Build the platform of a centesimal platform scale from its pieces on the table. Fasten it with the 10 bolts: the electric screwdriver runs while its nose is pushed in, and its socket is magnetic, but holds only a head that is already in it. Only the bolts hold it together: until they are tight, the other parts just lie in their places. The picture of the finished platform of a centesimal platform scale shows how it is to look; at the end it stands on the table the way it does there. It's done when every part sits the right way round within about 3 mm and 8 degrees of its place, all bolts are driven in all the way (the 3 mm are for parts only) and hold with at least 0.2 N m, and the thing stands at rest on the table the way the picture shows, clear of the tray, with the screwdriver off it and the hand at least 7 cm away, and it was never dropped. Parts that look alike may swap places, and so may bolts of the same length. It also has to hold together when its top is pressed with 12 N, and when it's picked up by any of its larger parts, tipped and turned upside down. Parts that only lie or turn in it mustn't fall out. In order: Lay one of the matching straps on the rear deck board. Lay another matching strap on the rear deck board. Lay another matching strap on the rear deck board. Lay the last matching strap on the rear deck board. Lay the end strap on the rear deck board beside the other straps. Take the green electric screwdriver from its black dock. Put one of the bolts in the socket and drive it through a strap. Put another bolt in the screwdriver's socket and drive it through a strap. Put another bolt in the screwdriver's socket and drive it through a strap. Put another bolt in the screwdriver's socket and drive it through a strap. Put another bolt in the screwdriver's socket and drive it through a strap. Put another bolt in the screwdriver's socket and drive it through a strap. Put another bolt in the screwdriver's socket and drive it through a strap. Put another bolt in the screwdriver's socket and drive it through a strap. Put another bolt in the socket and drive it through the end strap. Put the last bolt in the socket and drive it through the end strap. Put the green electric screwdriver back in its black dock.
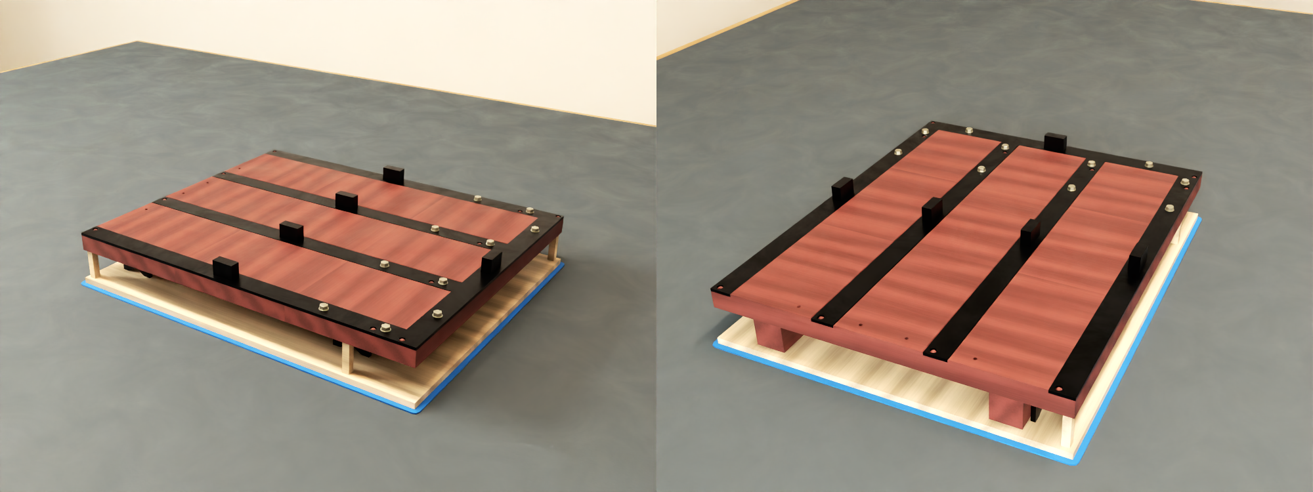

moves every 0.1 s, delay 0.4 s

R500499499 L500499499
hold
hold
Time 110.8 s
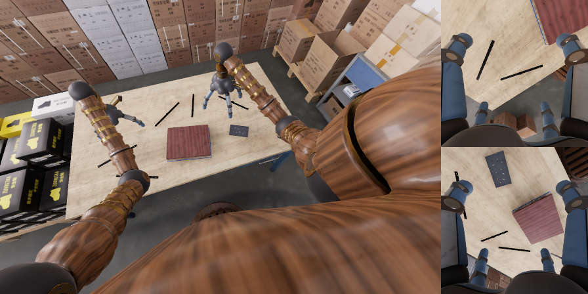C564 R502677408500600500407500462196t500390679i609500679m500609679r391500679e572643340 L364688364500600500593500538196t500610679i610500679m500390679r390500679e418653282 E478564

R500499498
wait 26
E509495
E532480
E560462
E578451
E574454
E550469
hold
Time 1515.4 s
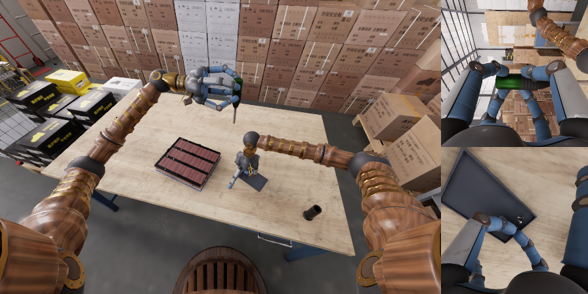C551 R535707372500600500426500567000t500491663i636500666m500511662r360500663e624614320 L513577380598501483487569429039t500531676i530502677m499472676r472498676e382621319 E500550

Ri499500501 Lt497479488
Ri496500502 Lt497479489
Ri497500502 Lt497479489
Lt497479488
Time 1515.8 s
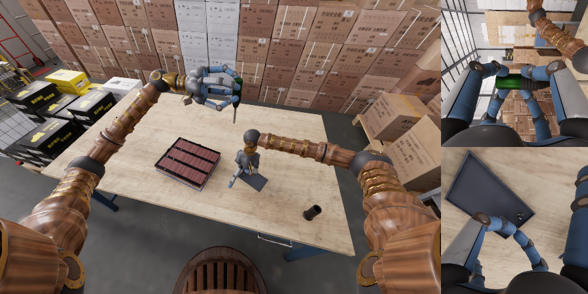C551 R536703372500600500426500567000t500491663i637500665m500511662r360500663e624613321 L513577380598501483487569429039t500531676i530502677m499472676r472498676e382621319 E500550

Ri499500500 Lt497479488
Ri499500501 Lt497479488
Rm500497498 Lt497479488
Lt497479489
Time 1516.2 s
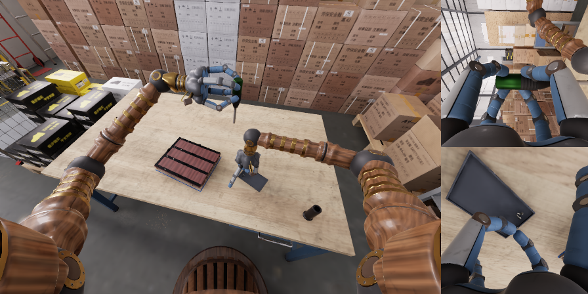C551 R536703372500600500426500567000t500491663i635500666m500511662r360500663e624612321 L513577380598501483487569429039t500531676i530502677m499472676r472498676e382621319 E500550

Lt497479489
Lt497479488
Lt497479488
Lt497479488
Lt497479488
Lt497479489
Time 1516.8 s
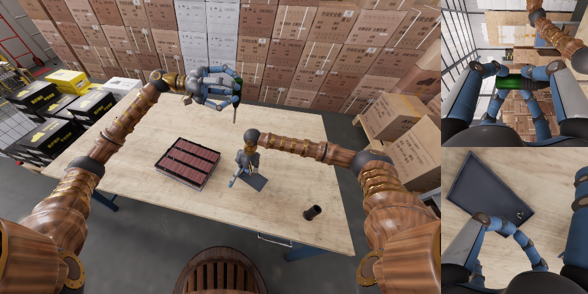C551 R536703372500600500426500567000t500491663i634500667m500511662r360500663e624612321 L513577380598501483487569429039t500531676i530502677m499472676r472498676e382621319 E500550

Lt497479489
Lt497479489
Lt497479489
Lt497479488
Lt497479488
Lt497479488
Lt497479489
Lt497479489
Lt497479489
Lt497479489
R500499499500501500500 Lt497479488
R501500498500506500500 Lt497479488
R502501497500512500500 Lt497479488
R502501496500519500500 Lt497479489
R502501495500524500500e499512493 Lt497479489
R504502495501527500500 Lt497479489
R505503495501529499500 Lt497479488
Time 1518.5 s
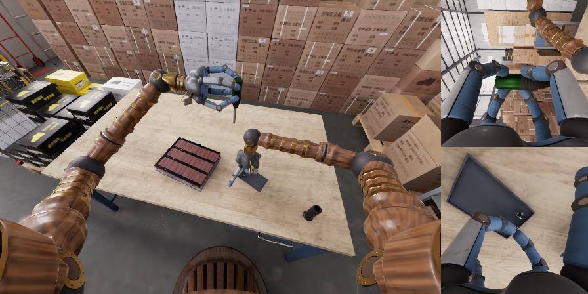C551 R536703372500600500430500572000t500491663i634500667m500510662r360500663e624613320 L513577380598501483487569429039t500531676i530502677m499472676r472498676e383621319 E500550

R504503495500529500500e498516490 Lt497479488
R503502495500528500500 Lt497479488
R503502496500525500500 Lt497479489
R502502495500522500500t500501500 Lt497479489
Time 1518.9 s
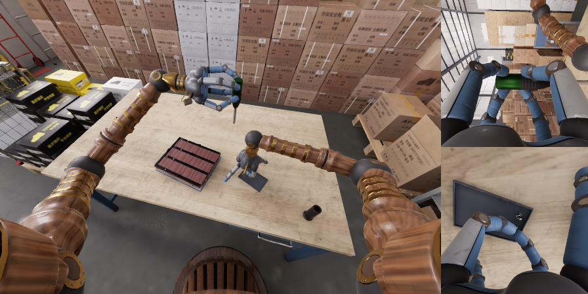C551 R537704370500600500462500593000t500491663i634500667m500510662r360500663e625619316 L513577380598501483487569429039t500531676i530502677m499472676r472498676e383621319 E500550

R502502496500518500500 Lt497479489
R502503497500513499500e497506496 Lt497479488
R501505498500507499500 Lt497479488
R501505499500503500500t500502498 Lt497479488
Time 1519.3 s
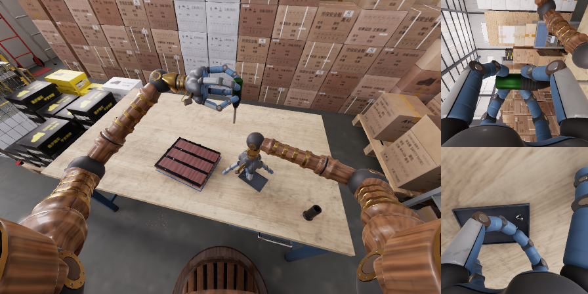C551 R539706368500600500507500600000t500490663i634500667m500510662r360500663e625628309 L513577380598501483487569429039t500531676i530502677m499472676r472498676e382621319 E500550

R501503499t500502498m500499500 Lt497479489
Rm500500501 Lt497479489
Rt500500499i503500498m500502502r499500499 Lt497479489
Rt500497499i508500494m500504502r496500496 Lt497479488
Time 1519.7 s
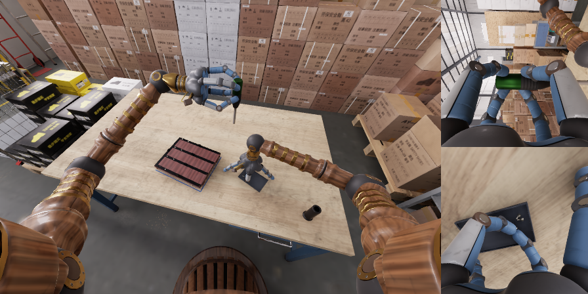C551 R539708368500600500521500598000t500491663i634500667m500509660r360500663e624630308 L513578380598501483487569429039t500531676i530502677m499472676r472498676e383621319 E500550

Rt500495500i511500491m500506503r495500496 Lt497479488
Rm500506502 Lt497479488
Rr497500497 Lt497479488
Rt500499500r495500496 Lt497479489
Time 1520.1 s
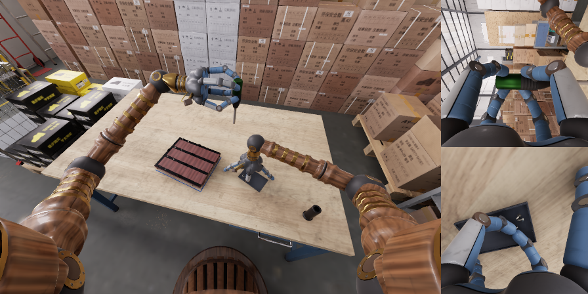C551 R540708368500600500521500598000t500490663i636500666m500509660r360500663e624631307 L513578380598501483487569429039t500531676i530502677m499472676r472498676e383621319 E500550

Lt497479489
R500498499r495500496 Lt497479489
R500494499500499500500r495500496 Lt497479488
R499489499500496500500r498500498 Lt497479488
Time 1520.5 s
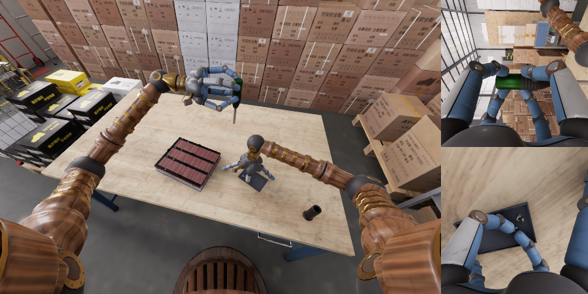C551 R540709368500600500521500598010t500486663i645500658m500515663r359500662e624631307 L513578380598501483487569429039t500531676i530502677m499472676r472498676e383621319 E500550

R499490499501489500500r499500499 Lt497479488
R499493499501481500500r499500499e503486511 Lt497479488
R498495499500474500500 Lt497479489
R498495500500470500500 Lt497479489
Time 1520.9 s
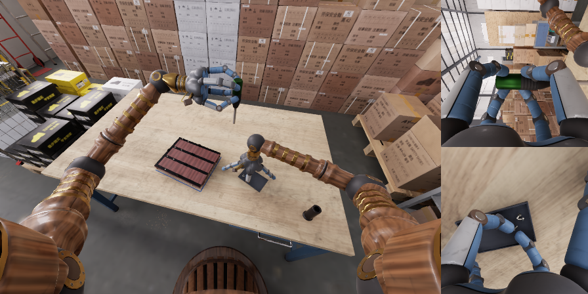C551 R540707368500600500519500598010t500485663i646500658m500515663r354500658e624630307 L513578380598501483487569429039t500531676i530502677m499472676r472498676e383621319 E500550

R498496500500469500500 Lt497479489
R499497499499468500500e501480513 Lt497479488
R499496499500468500500 Lt497479488
R499497499500469500500 Lt497479488
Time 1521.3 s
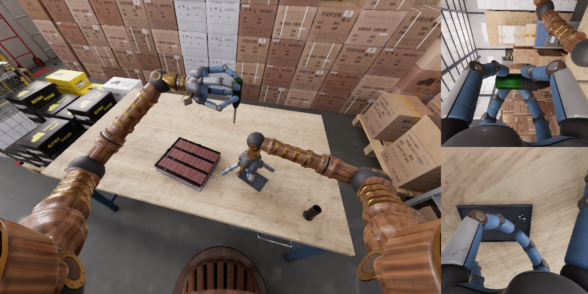C551 R539704368500600501487499599010t500485663i646500658m500515663r356500659e626624311 L513577380598501483487569429039t500531676i530502677m499472676r472498676e382621319 E500550

R498497499500469500500 Lt497479488
R498497500500469500500e499482512 Lt497479489
R498498499500469500500 Lt497479489
R498497500500469500500 Lt497479488
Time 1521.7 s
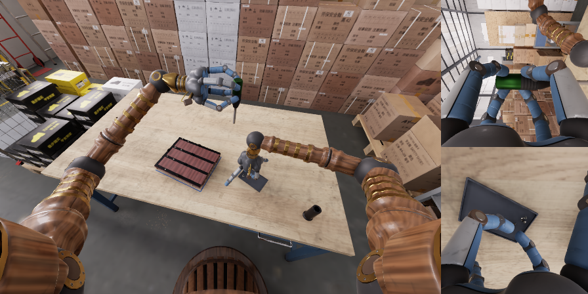C551 R538703368500600501441500581010t500485663i646500658m500515663r356500659e628616316 L513578380598501483487569429039t500531676i530502677m499472676r472498676e383621319 E500550

R499497500500468500500 Lt497479488
R498497499499468500500e497484510 Lt497479488
R498496499500469500500 Lt497479488
R498497500500469500500 Lt497479489
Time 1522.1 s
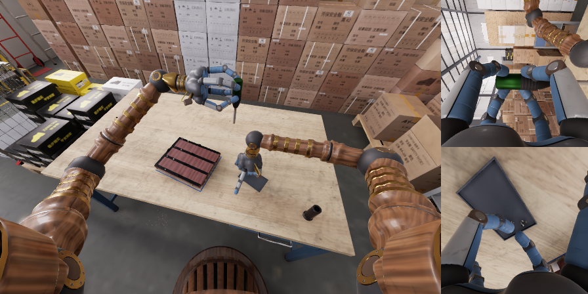C551 R538702368500600501407500538010t500485663i646500658m500515663r356500659e628607321 L513578380598501483487569429039t500531676i530502677m499472676r472498676e382621319 E500550

R498497500500469500500e496486509 Lt497479489
R498497499500469500500 Lt497479488
R499497499500468500500 Lt497479488
R498497499500468500500 Lt497479488
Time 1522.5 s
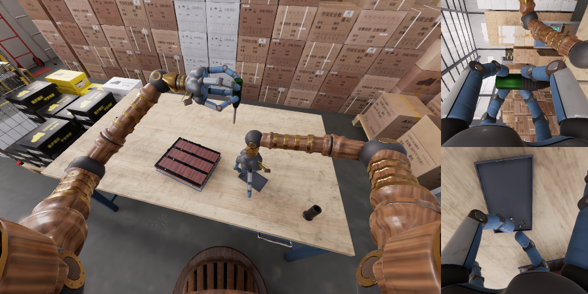C551 R537701368500600500400500495010t500485663i646500658m500515663r356500659e627602324 L513578380598501483487569429039t500531676i530502677m499472676r472498676e383621319 E500550

R498497500500469500500e495486508 Lt497479488
R498497499500469500500 Lt497479488
R499497499500469500500 Lt497479489
R499498499500471500500 Lt497479489
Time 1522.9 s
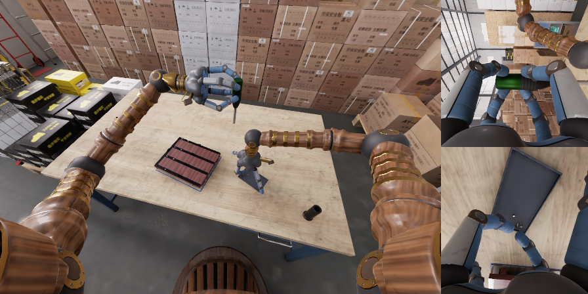C551 R536700368501600500418501443010t500485663i646500658m500515663r356500659e625594328 L513578380598501483487569429039t500531676i530502677m499472676r472498676e382621319 E500550

R500498499500475500500e496490506 Lt497479488
R499498499500479500500 Lt497479488
R499497499500484500500 Lt497479488
R500498499500489500500 Lt497479488
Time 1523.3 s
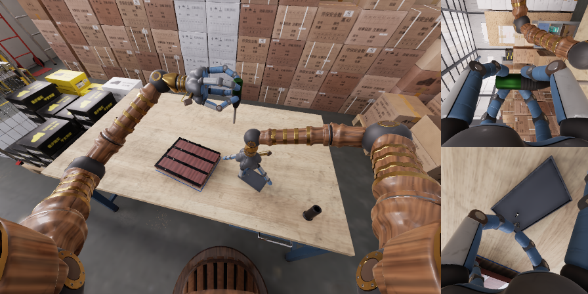C551 R536699369500600500449501414010t500485663i646500658m500515663r356500659e624590330 L513578380598501483487569429039t500531676i530502677m499472676r472498676e383621319 E500550

R500499499500494500500 Lt497479488
Lt497479488
Lt497479488
Lt497479489
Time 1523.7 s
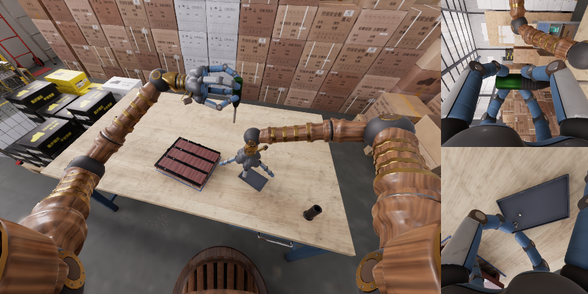C551 R535698369501600500476500403010t500485663i646500658m500515663r356500659e623585332 L513577380598501483487569429039t500531676i530502677m499472676r472498676e382621319 E500550

Lt497479489
Lt497479488
Lt497479488
Lt497479488
Lt497479488
Lt497479488
Lt497479488
Lt497479488
Lt497479488
Lt497479488
Lt497479488
Lt497479488
Lt497479488
Lt497479488
Lt497479488
Lt497479488
Lt497479488
Lt497479488
Lt497479488
Lt497479488
Lt497479488
Lt497479488
Lt497479488
Lt497479488
Lt497479488
Lt497479488
Lt497479488
Lt497479488
Lt497479488
Lt497479488
Lt497479488
Lt497479488
Lt497479488
Lt497479488
Lt497479488
Lt497479488
Lt497479488
Lt497479488
Lt497479488
Lt497479488
Lt497479488
Lt497479488
R500500499 Lt497479488
R503505498500501500500 Lt497479488
R507513498500502500500 Lt497479488
R508517498 Lt497479488
R506517498500501501500 Lt497479488
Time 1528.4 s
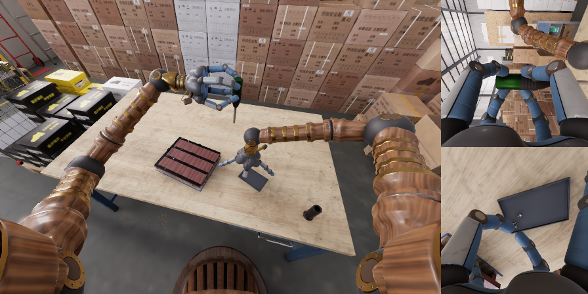C551 R535698369501600500479500402010t500485663i646500658m500515663r356500659e623584332 L513577380598501483487569429039t500531676i530502677m499472676r472498676e382621319 E500550

R504513499 Lt497479488
R502509500500501500500 Lt497479488
R500507500e495503502 Lt497479488
R500506499 Lt497479488
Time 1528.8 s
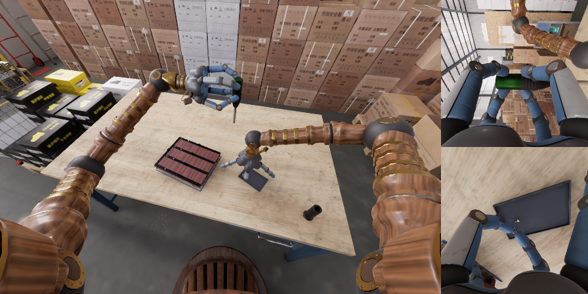C551 R538703368501600500478500403010t500485663i646500658m500515663r356500659e624588331 L513577380598501483487569429039t500531676i530502677m499472676r472498676e382621320 E500550

R500503499 Lt497479488
Rm500500501 Lt497479488
Lt497479488
Rt500500502 Lt497479488
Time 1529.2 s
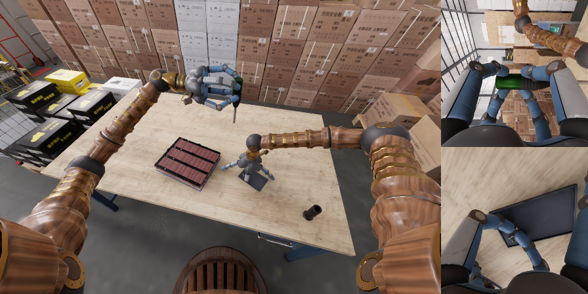C551 R539709368500600499476499403010t500485663i646500658m500515663r356500659e624591330 L513577379598501483487569429039t500531676i530502677m499472676r472498676e382621319 E500550

R500502498t500503501m500497501 Lt497479488
Rt500504501 Lt497479488
Rt500504501m500496501 Lt497479488
Rt500503501m500497501 Lt497479488
Rt500503502m500497502 Lt497479488
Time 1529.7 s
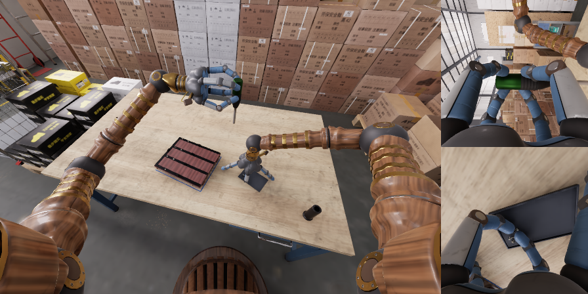C551 R539709369500600500476500403008t500487662i646500658m500514662r356500659e623591330 L513578380598501483487569429039t500531676i530502677m499472676r472498676e383621319 E500550

Rm500497501 Lt497479488
Rt500499500i499500501m500499500r499500499 Lt497479488
Rt500499499i495500504m500499498r501500501 Lt497479488
Ri493500505r503500502 Lt497479488
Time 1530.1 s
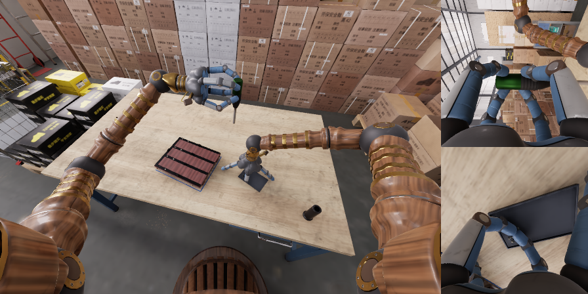C551 R539709369500600500476500403000t500492661i646500658m500509661r356500659e624591330 L513578380598501483487569429039t500531676i530502677m499472676r472498676e383621320 E500550

Ri493500505r503500502 Lt497479488
Ri494500504m500500501r502500502 Lt497479488
Ri497500503r506500504 Lt497479488
Lt497479488
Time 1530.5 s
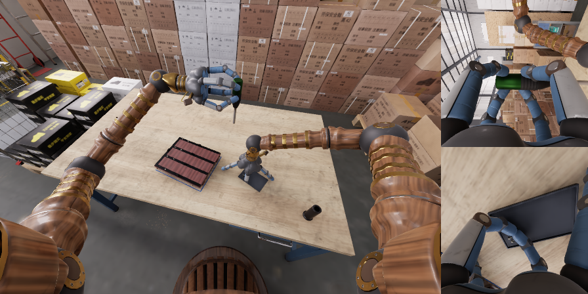C551 R539709368500600500476500403000t500493661i643500660m500508661r357500660e624591330 L513578380598501483487569429039t500531676i530502677m499472676r472498676e383621320 E500550

Ri497500503r504500503 Lt497479488
R501501499i497500502r503500502 Lt497479488
R501499499 Lt497479488
R500498499 Lt497479488
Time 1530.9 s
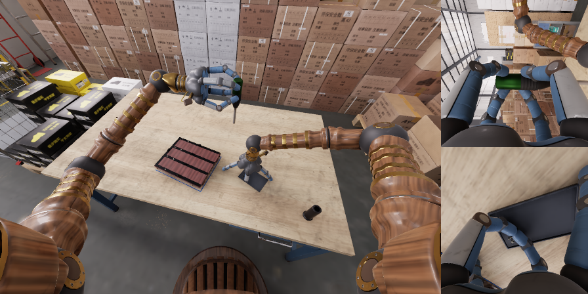C551 R539709368500600500476500403000t500493661i637500664m500508661r363500664e624591330 L513578380598501483487569429039t500531676i530502677m499472676r472498676e383621319 E500550

R500497499m500499499 Lt497479488
R500495499m500499499 Lt497479488
R500493499 Lt497479488
R499493499 Lt497479488
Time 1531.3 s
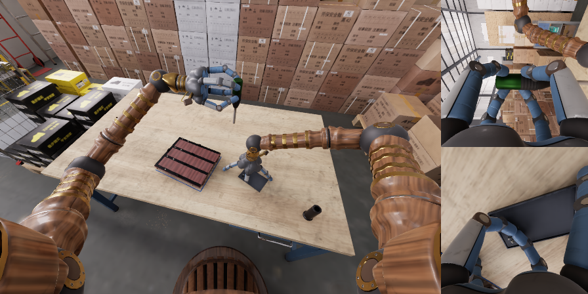C551 R539709368500600500476500403000t500492661i636500666m500508662r365500666e624591330 L513578380598501483487569429039t500531676i530502677m499472676r472498676e383621319 E500550

R499493499 Lt497479488
R500494499 Lt497479488
R500495499 Lt497479488
Lt497479488
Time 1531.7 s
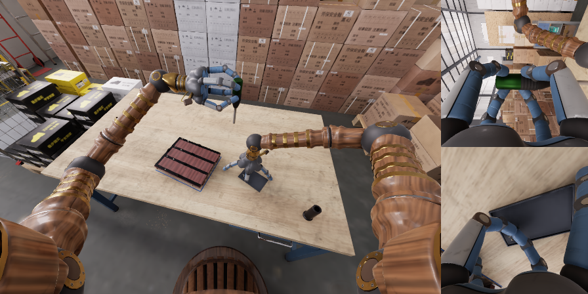C551 R539707368500600500476500403000t500492661i635500666m500508661r366500667e624590330 L513578380598501483487569429039t500531676i530502677m499472676r472498676e382621319 E500550

Lt497479488
Lt497479488
Lt497479488
Lt497479488
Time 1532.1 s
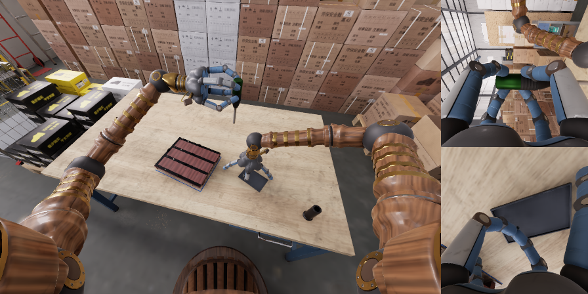C551 R539705368500600500476500403000t500492661i635500666m500508661r366500667e624589330 L513578380598501483487569429039t500531676i530502677m499472676r472498676e382621319 E500550

Lt497479488
Lt497479488
Lt497479488
R500501499 Lt497479488
R500506499 Lt497479488
R500509499 Lt497479488
R500507499 Lt497479488
R500504499r499500500 Lt497479488
Rt500497501i504500497m500502501r495500497 Lt497479488
Rt500494501i509500493m500505501r491500493 Lt497479488
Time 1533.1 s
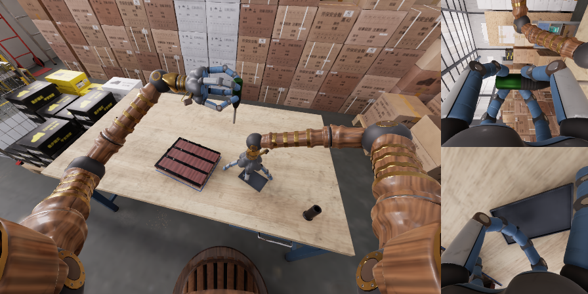C551 R539707368500600500476500403000t500492661i635500666m500508661r366500667e624590330 L513578380598501483487569429039t500531676i530502677m499472676r472498676e382621319 E500550

Rt500494501i511500491m500506501r490500492 Lt497479488
Rm500505501 Lt497479488
Ri504500497 Lt497479488
Rt500499500 Lt497479488
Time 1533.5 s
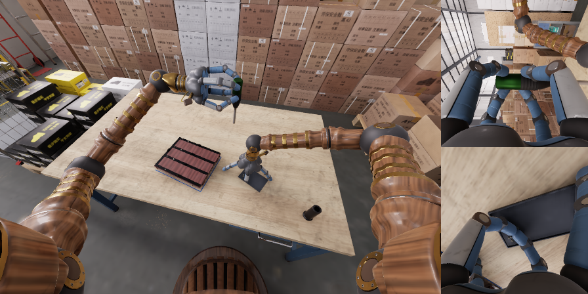C551 R539709368500600500476500403000t500491662i636500665m500509662r362500665e624591330 L513578380598501483487569429039t500531676i530502677m499472676r472498676e382621319 E500550

R501499499 Lt497479488
R502500498 Lt497479488
R502502499 Lt497479488
R500503499 Lt497479488
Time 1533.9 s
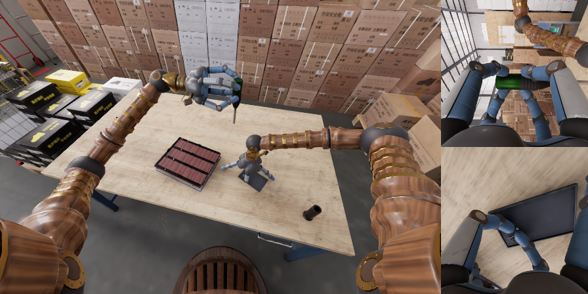C551 R539709368500600500476500403009t500486663i647500657m500514663r354500658e624591330 L513578380598501483487569429039t500531676i530502677m499472676r472498676e382621319 E500550

Lt497479488
R500502499 Lt497479488
Rt500499501 Lt497479488
Rt500504501m500496501 Lt497479488
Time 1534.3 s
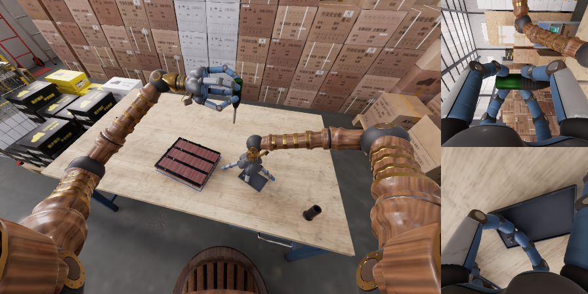C551 R539709368500600500476500403009t500486662i646500658m500514662r354500658e624592330 L513578380598501483487569429039t500531676i530502677m499472676r472498676e382621319 E500550

Lt497479488
Rt500504501 Lt497479488
Rt500504501m500496501 Lt497479488
Lt497479488
Rt500499500m500499500 Lt497479488
Rt500500499i497500502m500499499r503500502 Lt497479488
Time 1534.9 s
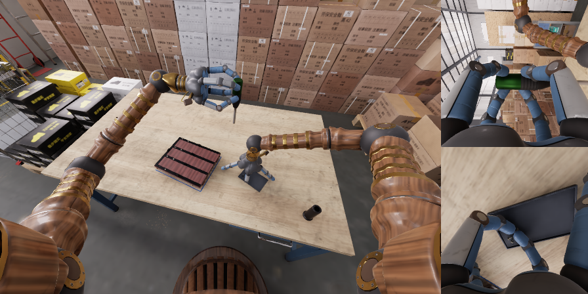C551 R539709368500600500476500403002t500489662i646500658m500511662r354500658e624592330 L513578380598501483487569429039t500531676i530502677m499472676r472498676e383621319 E500550

Ri496500504r504500504 Lt497479488
Rt500501500i496500504r505500505 Lt497479488
Ri493500505r507500506 Lt497479488
Ri496500503r503500503 Lt497479488
